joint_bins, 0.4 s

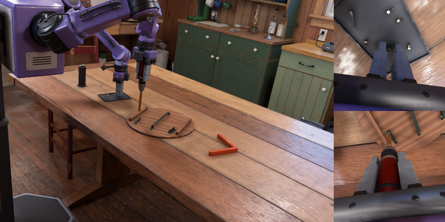R joints 131 43 44 112 -45 -79 -113, 465 -198 212, 0 0 -100, 15 -99 0, 31. L joints 97 14 46 76 -53 -60 19, 545 94 24, 1 -1 -100, 76 65 0, 14. Torso joints 758. Base. Camera -372 -1288 639, 62 68 -38, 76 -63 12

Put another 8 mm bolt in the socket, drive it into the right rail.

128 128 128 128 128 128 128 0 128 130 129 130 118 146 126 22 128 128 128 128
